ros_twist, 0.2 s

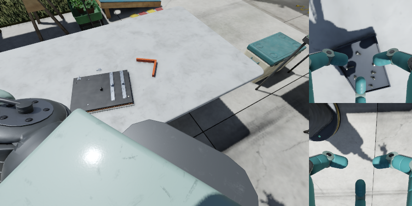R 384 -344 1030, 0 0 -100, 43 -90 0, 43, tips 0 -30 133, 26 15 133, -25 14 133. L -27 772 800, 0 0 -100, -80 60 0, 44, tips 0 30 133, 26 -15 133, -26 -15 133. Base. Head 30 59. Camera 81 35 1372, 45 26 -85, 50 -87 0

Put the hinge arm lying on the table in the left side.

right_twist: {linear: {x: 0.000, y: 0.000, z: 0.000}, angular: {x: 0.00, y: 0.00, z: 0.00}}
right_gripper: {position: 0.043}
right_thumb: {thumb_x: 0.000, thumb_y: 0.000, thumb_z: 0.000}
right_index: {index_x: 0.000, index_y: 0.000, index_z: 0.000}
right_middle: {middle_x: 0.000, middle_y: 0.000, middle_z: 0.000}
left_twist: {linear: {x: 0.000, y: 0.000, z: 0.004}, angular: {x: 0.00, y: 0.00, z: 0.00}}
left_gripper: {position: 0.044}
left_thumb: {thumb_x: 0.000, thumb_y: 0.000, thumb_z: 0.000}
left_index: {index_x: 0.000, index_y: 0.000, index_z: 0.000}
left_middle: {middle_x: 0.000, middle_y: 0.000, middle_z: 0.000}
cmd_vel: {linear: {x: 0.000, y: 0.000}, angular: {z: 0.00}}
head: {pan: 0.00, tilt: 0.00}
